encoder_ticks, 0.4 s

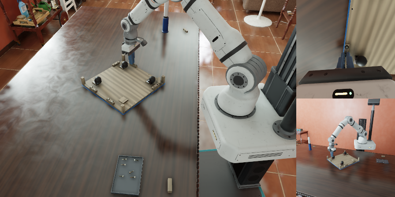R joints 48 49 87 0 44 167, 465 -458 36, 0 0 -100, 58 82 0, 5. Torso joints 455. Base. Camera 486 645 776, -7 -73 -68, -99 10 0
2599,2606,3037,2046,2552,3947,5,455,0,0,2048

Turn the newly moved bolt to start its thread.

2600,2605,3039,2046,2551,3947,4,455,0,0,2048
